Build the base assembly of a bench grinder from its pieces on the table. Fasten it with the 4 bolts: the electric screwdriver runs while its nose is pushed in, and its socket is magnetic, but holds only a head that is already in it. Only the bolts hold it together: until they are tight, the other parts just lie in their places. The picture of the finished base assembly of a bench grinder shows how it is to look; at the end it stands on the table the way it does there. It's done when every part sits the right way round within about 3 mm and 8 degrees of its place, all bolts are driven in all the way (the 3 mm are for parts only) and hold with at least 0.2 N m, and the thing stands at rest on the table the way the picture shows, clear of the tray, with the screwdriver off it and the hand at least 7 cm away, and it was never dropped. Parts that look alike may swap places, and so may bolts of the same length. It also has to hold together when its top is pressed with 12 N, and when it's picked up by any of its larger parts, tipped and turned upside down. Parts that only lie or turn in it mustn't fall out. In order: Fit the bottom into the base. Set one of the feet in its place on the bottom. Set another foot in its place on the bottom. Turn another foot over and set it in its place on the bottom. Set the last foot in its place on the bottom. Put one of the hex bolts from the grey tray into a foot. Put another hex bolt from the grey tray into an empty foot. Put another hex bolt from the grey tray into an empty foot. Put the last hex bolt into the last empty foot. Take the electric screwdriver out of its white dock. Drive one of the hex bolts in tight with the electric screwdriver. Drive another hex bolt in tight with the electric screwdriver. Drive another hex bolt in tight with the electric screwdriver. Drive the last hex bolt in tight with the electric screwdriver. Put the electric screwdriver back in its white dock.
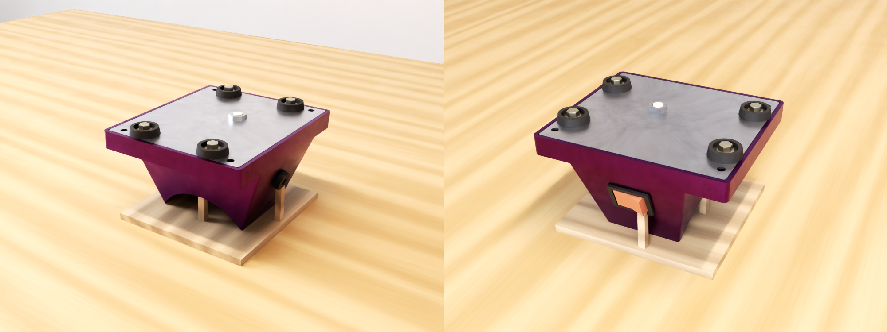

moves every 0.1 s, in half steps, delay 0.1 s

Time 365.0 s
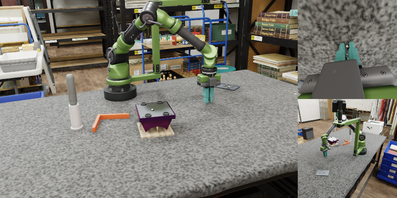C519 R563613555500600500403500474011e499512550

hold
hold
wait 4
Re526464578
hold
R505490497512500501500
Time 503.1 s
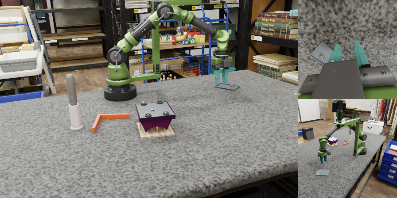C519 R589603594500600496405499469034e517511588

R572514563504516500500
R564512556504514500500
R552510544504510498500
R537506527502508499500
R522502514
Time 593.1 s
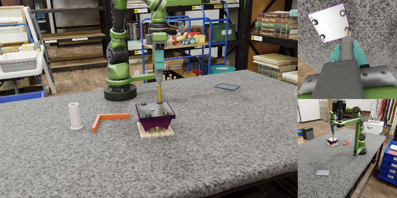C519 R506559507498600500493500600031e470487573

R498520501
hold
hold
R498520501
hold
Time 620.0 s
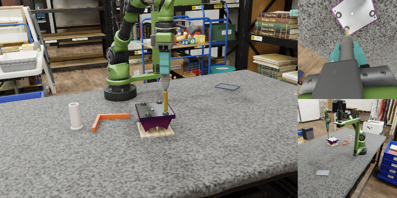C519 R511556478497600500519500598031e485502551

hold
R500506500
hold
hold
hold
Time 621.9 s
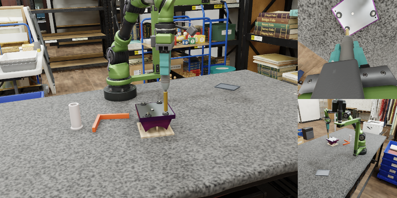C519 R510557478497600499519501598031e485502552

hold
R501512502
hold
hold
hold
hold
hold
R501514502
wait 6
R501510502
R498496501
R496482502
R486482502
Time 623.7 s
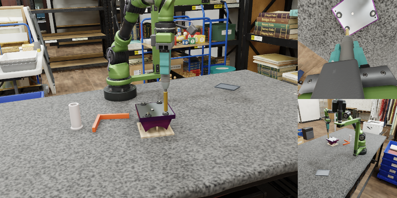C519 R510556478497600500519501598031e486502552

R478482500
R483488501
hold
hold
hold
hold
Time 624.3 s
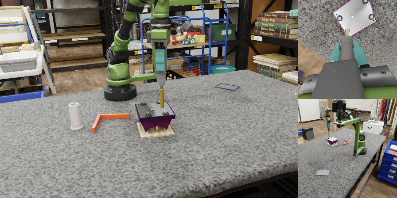C519 R507554479498600500519500598031e484501552

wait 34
R500500500
R507506497
R514512493
R513512494
R505508496
R500504500
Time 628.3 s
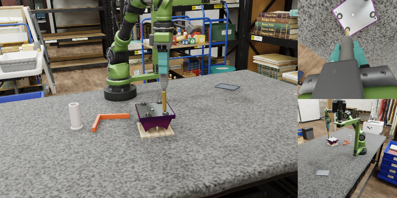C519 R509556478498600501519500598031e485502551

R500502500
R501500502
R504500503
R507500506
R507502506
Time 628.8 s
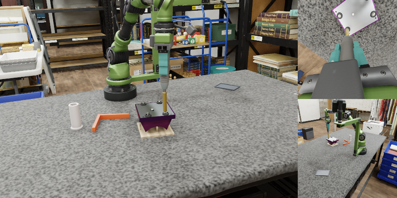C519 R510557478497600500519501598031e485502551

hold
R501504502
hold
hold
hold
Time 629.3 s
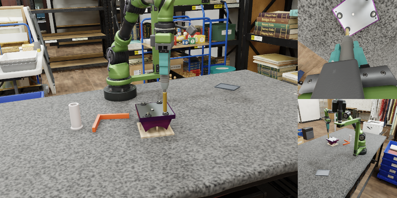C519 R510557478497600499519501598031e486502552

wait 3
R503502501
R503498501
R504496503
R504496505
R504498505
R504502503
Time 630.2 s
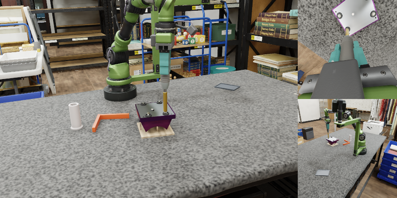C519 R510556478497600499519501598031e486502551

R502506504
hold
hold
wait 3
R503502501
R503498501
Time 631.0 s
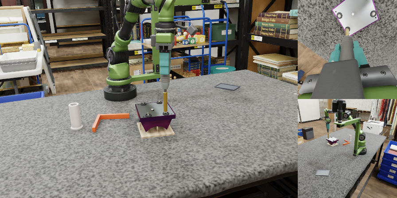C519 R510557478497600499519502598031e486502552

R498494501
hold
R497498499
R497504499
hold
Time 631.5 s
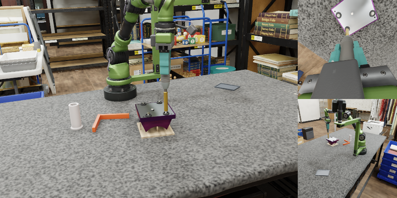C519 R510557478498600500519500598031e486502551

R500502500
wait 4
R500502500
R500508500
R497514499
R497516499
R499516498
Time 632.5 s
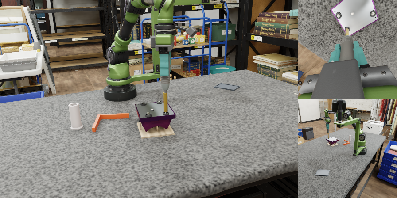C519 R510558478498600500519500598031e486502551

R500516500
R498518501
R498520501
hold
hold
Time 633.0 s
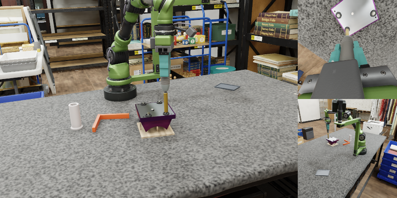C519 R510558478499600500519500598031e485502552

R497520499
R497522499
hold
hold
hold
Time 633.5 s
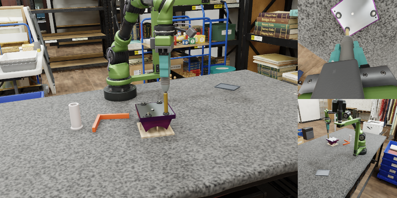C519 R510559478499600500519500598031e485502551

hold
R498522501
hold
hold
hold
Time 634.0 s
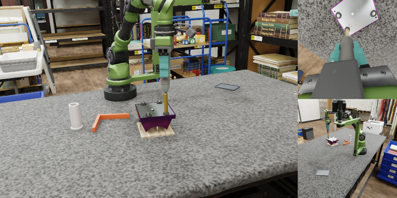C519 R510559478499600500519500598031e485502552

R497522499
hold
hold
R498522501
hold
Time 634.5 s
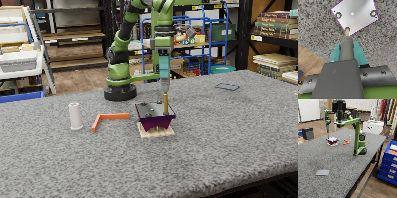C519 R510559478499600500519500598031e485502551

hold
R497522499
hold
R497522499
R498524501
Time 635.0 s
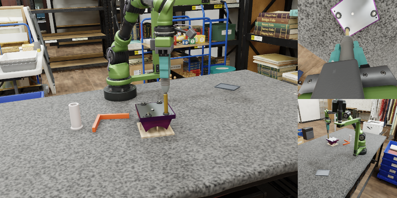C519 R510560478499600500519500598031e485502551

hold
hold
hold
hold
hold
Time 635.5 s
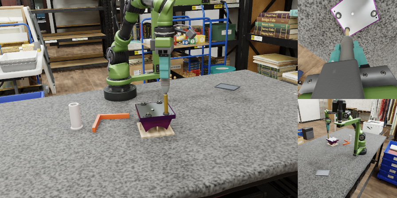C519 R510560478498600500519500598031e485502552

R497520499
hold
hold
hold
Re514506502
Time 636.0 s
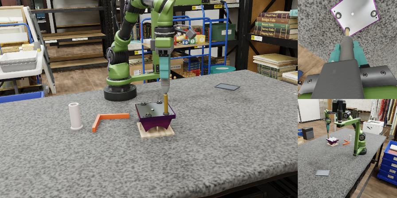C519 R510560478498600500519500598031e485502552

R497518499
R499490498
R501462497
R501462497
hold
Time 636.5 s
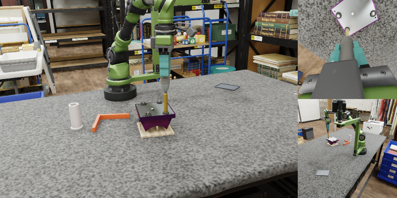C519 R510557478497600501519499598031e487503551

hold
hold
hold
hold
hold
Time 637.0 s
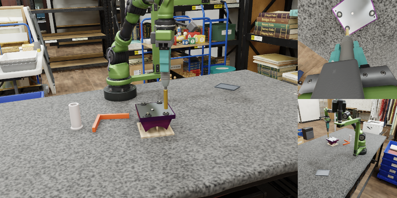C519 R510554478498600501519500598031e487503551

hold
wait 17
R500496500
R500486500500502500500
R497476499500508500500
R475478499500516500500
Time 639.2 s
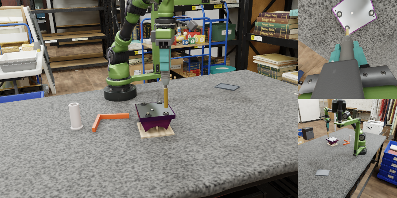C519 R511552478498600501520500598031e487503551

R447488496500522500500
R429502496500524500500
R425512496500524500500
R439514498500520500500
R459508497500514500500
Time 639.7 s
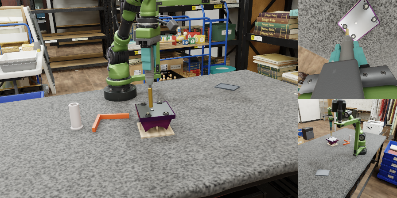C519 R495552477498600501540500592031e482500552

R480504500
hold
R500498500
hold
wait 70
R504500500
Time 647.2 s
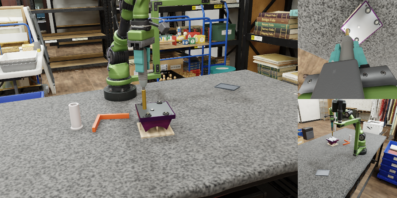C519 R492553477498600501543500590031e481499553

R514508498
R519512498
R513510498
R504506498
R500504500
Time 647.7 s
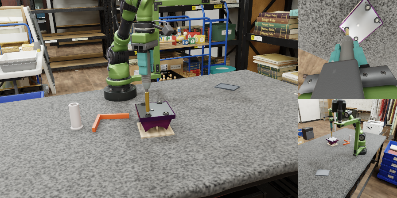C519 R494556476498600501543500590031e482500552

R500504500498502501500
R501502497
R502500495
R501500493
hold
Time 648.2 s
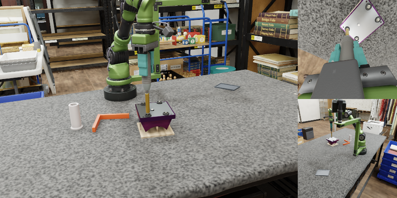C519 R495556476498600501544500590031e482500552

R501502497
R500504500
hold
hold
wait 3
R500504500
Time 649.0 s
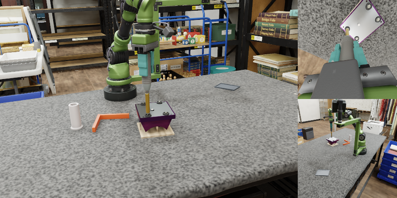C519 R495556476498600501544500590031e482500552

R500506500
R500508500
R500508500
R499508498
hold
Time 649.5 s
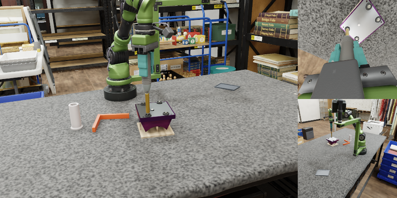C519 R495557476498600501544500590031e482500552

R500508500
hold
hold
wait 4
R501508497
hold
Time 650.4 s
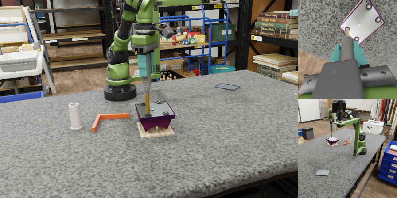C519 R495557476498600501544500590031e482500552

R499510498
hold
hold
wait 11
R500496500
R498482501
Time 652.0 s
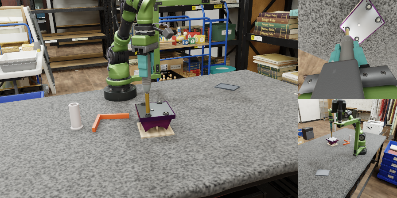C519 R494557476498600501544500590031e482500552

R493478503
R484478508500500500500
R484486508
hold
hold
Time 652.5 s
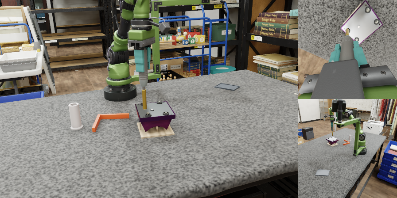C519 R492553477498600501544500590031e481499553

hold
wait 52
R506502499
R516510497
R516512497
R508508498
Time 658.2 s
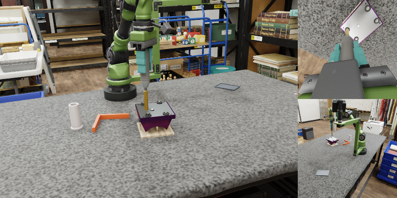C519 R494555477498600501544500590031e481499553

R502506499
R500504500
R500502500
R500500496
R501500493
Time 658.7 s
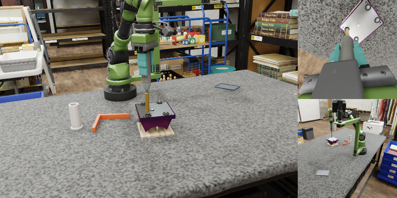C519 R494556476498600501544500590031e482500552

R501498493
R501498497
R501502502
hold
hold
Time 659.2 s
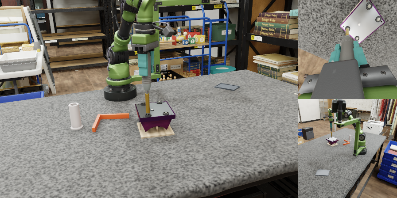C519 R495556475497600501544500590031e482501551

hold
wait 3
R498504501
R498506501
R500508500
R500508500
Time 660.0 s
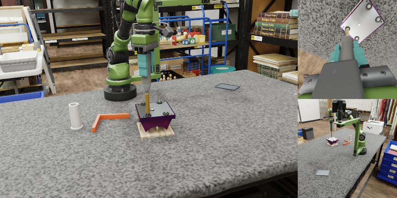C519 R494557476498600501544500590031e482500552

R500508500
R500508500
R500508500
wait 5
R500508500
R500510500
hold
hold
